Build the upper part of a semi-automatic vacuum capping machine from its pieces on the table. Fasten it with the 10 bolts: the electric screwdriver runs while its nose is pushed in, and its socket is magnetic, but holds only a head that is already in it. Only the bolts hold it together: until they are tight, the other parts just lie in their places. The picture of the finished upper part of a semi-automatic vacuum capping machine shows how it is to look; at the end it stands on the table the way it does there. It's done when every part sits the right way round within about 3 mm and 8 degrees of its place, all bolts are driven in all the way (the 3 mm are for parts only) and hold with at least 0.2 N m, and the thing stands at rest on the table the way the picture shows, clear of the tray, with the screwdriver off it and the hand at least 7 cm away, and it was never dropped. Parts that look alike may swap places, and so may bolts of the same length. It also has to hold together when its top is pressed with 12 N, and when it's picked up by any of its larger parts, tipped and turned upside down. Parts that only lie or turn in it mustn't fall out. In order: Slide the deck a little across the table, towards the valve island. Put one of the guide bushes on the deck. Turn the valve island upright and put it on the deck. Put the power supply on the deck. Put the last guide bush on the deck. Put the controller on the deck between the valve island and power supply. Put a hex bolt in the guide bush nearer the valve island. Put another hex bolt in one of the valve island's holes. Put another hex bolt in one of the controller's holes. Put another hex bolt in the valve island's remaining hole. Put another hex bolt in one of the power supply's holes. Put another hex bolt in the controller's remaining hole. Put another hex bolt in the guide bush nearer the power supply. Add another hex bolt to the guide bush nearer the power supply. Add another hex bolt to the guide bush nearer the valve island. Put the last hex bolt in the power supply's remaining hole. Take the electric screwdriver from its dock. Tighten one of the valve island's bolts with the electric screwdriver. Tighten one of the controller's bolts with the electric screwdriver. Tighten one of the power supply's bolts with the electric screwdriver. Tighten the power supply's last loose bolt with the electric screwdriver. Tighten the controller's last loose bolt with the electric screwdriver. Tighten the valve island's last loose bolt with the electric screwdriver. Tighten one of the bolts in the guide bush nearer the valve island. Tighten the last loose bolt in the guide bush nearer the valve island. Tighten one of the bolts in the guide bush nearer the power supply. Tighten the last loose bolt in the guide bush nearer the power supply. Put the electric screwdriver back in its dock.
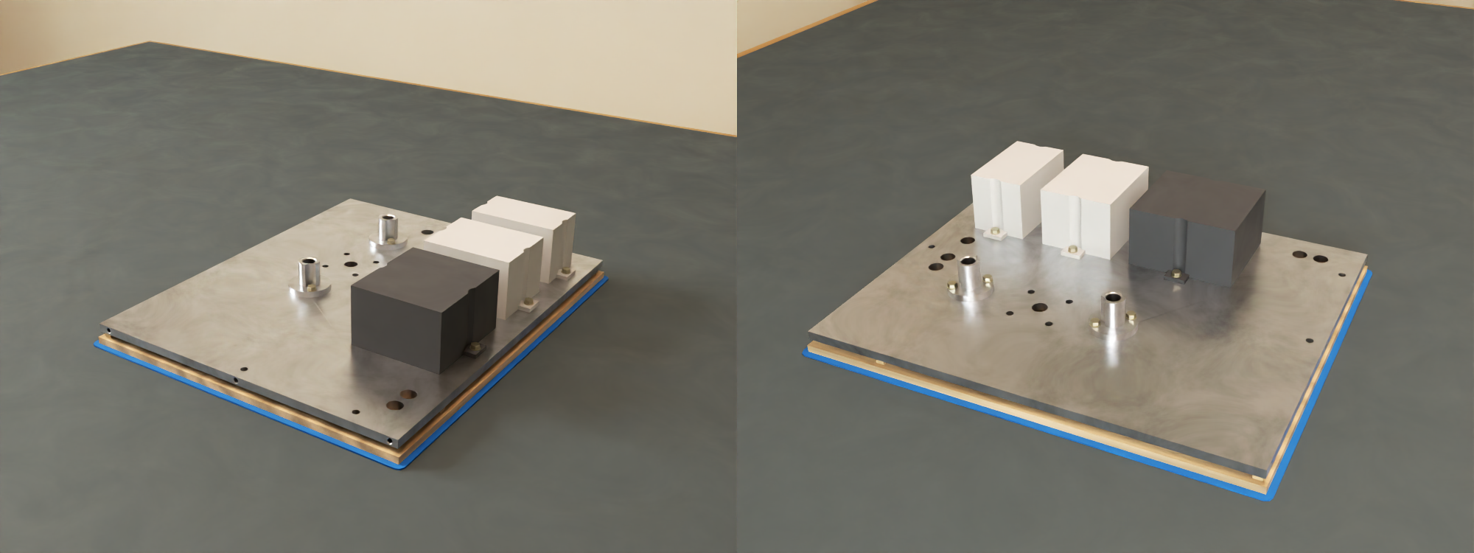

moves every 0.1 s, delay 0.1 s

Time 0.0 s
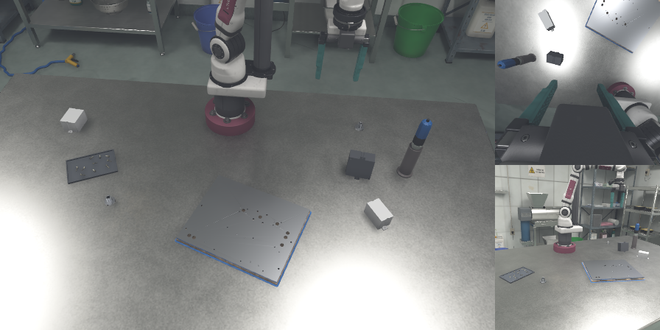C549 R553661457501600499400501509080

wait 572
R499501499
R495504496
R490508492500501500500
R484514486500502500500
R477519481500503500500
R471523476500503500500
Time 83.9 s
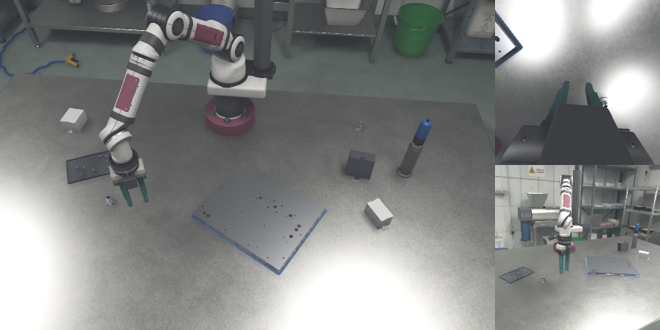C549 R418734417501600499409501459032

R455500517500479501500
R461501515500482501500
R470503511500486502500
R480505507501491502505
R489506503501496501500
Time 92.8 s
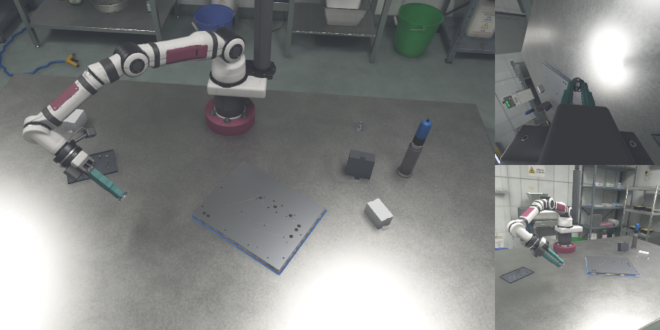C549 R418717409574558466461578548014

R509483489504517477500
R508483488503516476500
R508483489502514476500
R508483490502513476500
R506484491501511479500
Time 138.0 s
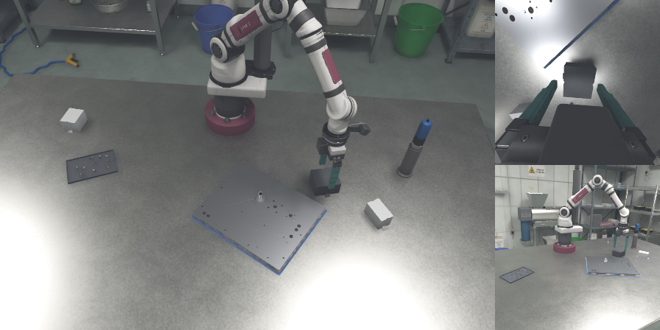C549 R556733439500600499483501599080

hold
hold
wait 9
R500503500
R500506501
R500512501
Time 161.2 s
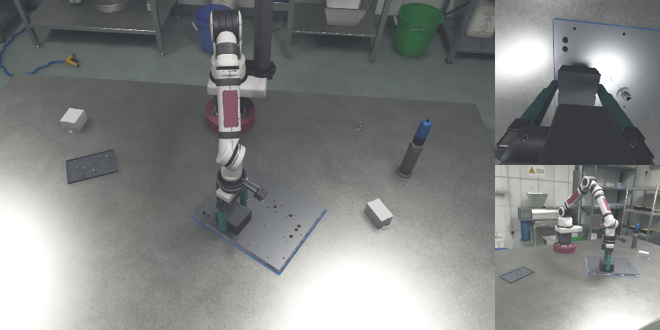C549 R490736405499600499558501581078

R502476500
R504473500500499500500
R511476500500496499500
R519483500500494499500
R531491501500490498500
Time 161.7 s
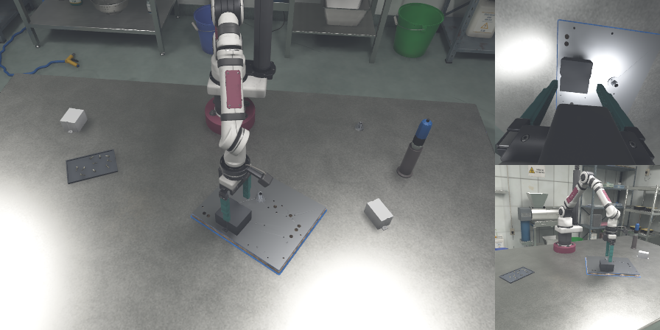C549 R495725406500600498554501584078

R542498502501487497500
R548501502500485497500
R550503501500484497500
R551504502500484496500
R552504502500485496500
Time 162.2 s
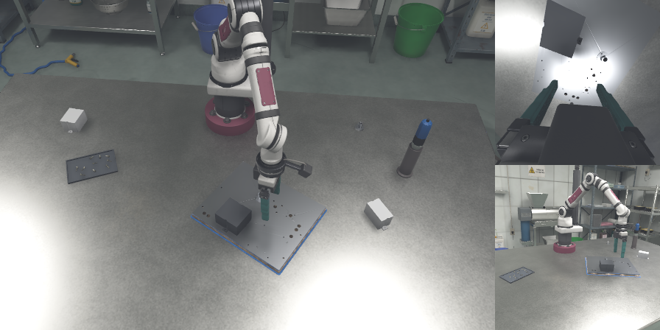C549 R521725407505600500529499596078

R552503501500485496500
R551503500500484496500
R551503499499484496500
R553503500499484495500
R552503501500484495500
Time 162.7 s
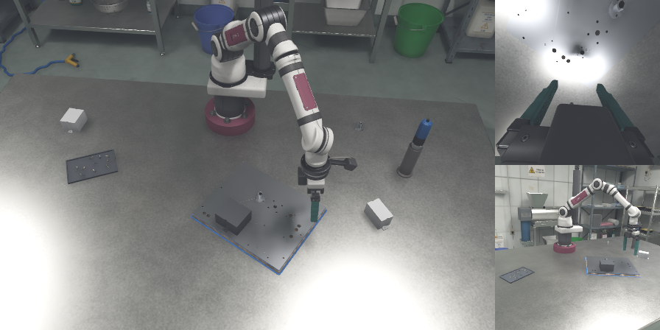C549 R549727408510600502499498600078

R551503502500484496500
R551503502499484496500
R552504502499484495500
R549504502500485496500
R545505502500486496500
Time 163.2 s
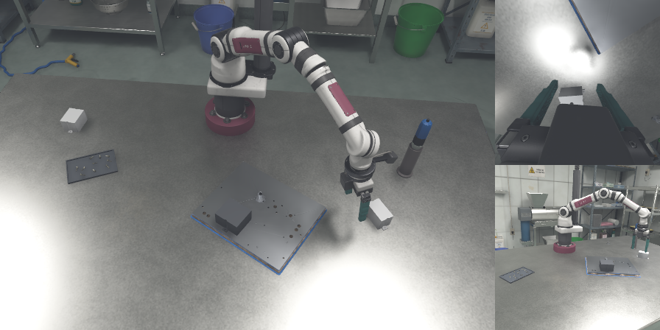C549 R576728410514599506470499595078

R536507502499489496500
R526509501499492497500
R516508500
R508507500500498498500
hold
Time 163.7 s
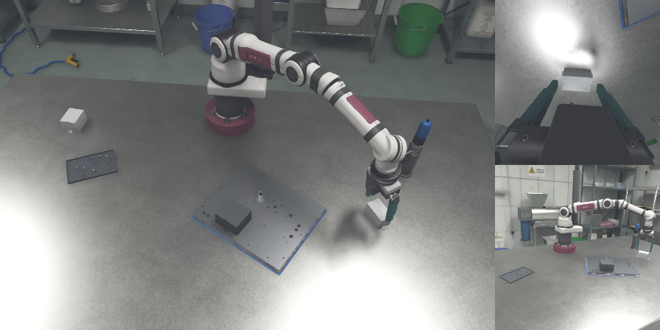C549 R588732411516598507458500591078

R501502499
hold
hold
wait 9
R500502501
R500505501
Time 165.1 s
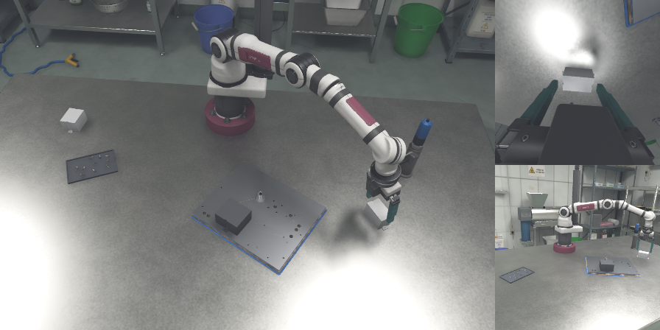C549 R588733411517598507457501590078

R502511501
R503518501
R503521501
R503518501
R503512501
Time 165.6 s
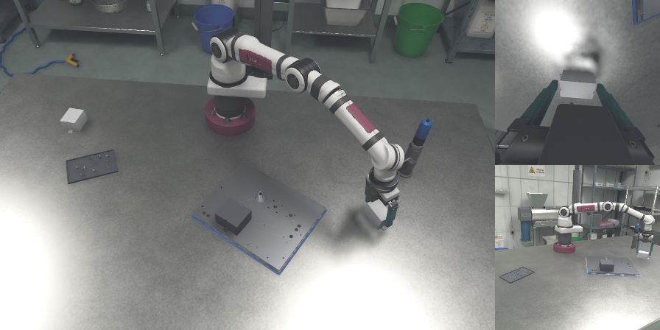C549 R589741411517598508457500590078

R501507501
R500503500
hold
hold
R500500500500500500460
R500500500500500500460
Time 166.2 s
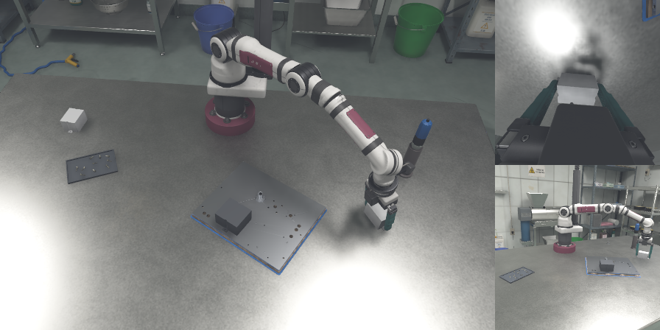C549 R590743412517598507457501590078

R500500500500500500460
R500499500500500500460
R500500500500500501490
R500500500500500500490
R500500500500500500490
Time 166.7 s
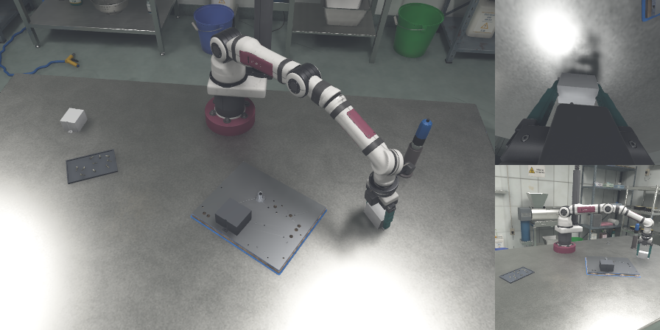C549 R590743412517598507457501590066

hold
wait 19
R500499500
R500497500
R498494499500501500500
R491491496500504500500
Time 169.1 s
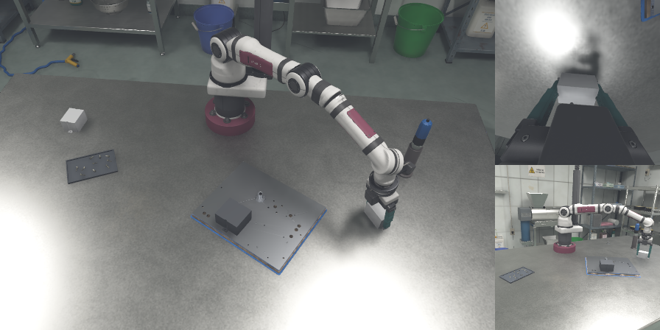C549 R589742411517598507459501591066

R482489494500508500500
R471488490500512500500
R463488487500515500500
R457488485500518500500
R454489484500519501500
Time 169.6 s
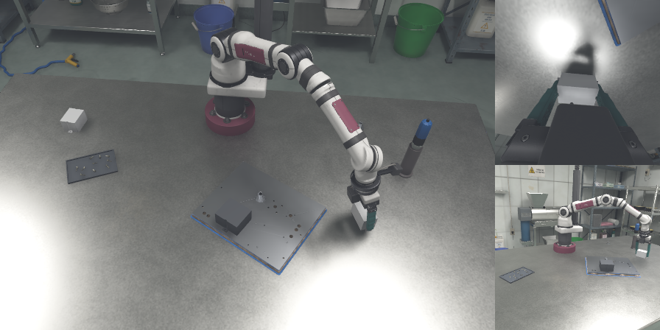C549 R571735404520598501485502599066

R454490483501520501500
R454490483500520501500
R453491483500520501500
R453491484500520501500
R453490484500520501500
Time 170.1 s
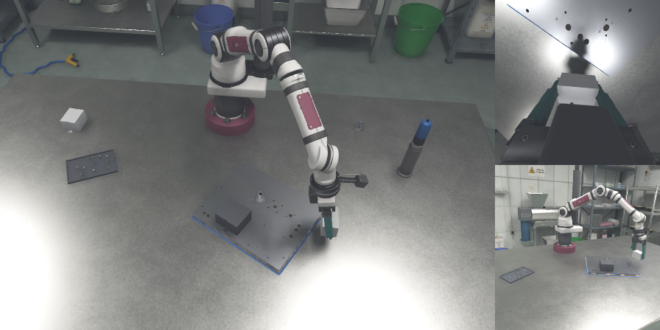C549 R548731395519598495519501598066

R453490484501520501500
R454490484501519501500
R455491485500519501500
R462496487500516501500
R470503489500513501500
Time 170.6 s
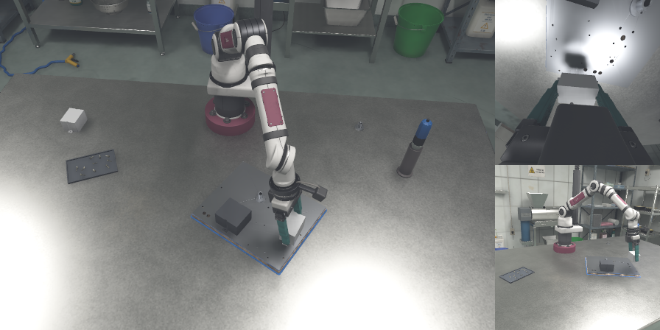C549 R523727386516598489553500584066

R480512493499508501500
R489518496499504500500
R496520498
R499518499
R499513500
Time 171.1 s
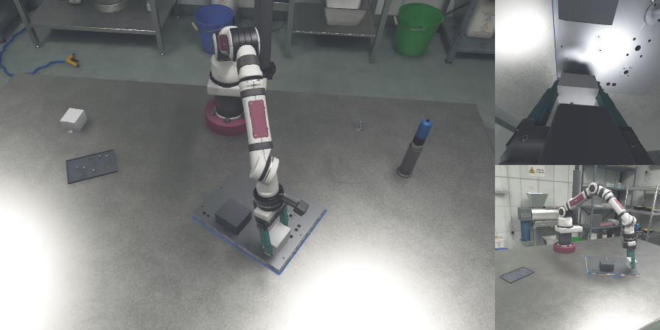C549 R519735385515598488558501581066

R499507500
hold
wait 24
R500500500
R500502500
R501504500501500500500
